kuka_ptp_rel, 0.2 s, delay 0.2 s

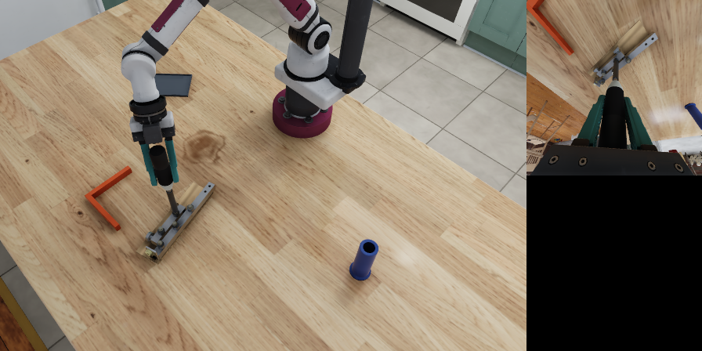R joints 6 30 93 13 59 -96, 476 37 186, 22 34 -92, -84 54 0, 33. Camera 710 585 940, -41 -43 -80, -72 69 0

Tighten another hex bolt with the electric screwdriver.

PTP_REL {A1 -0.03, A2 -0.26, A3 -0.30, A4 -0.40, A5 0.59, A6 0.20}
GRIP(19.8)
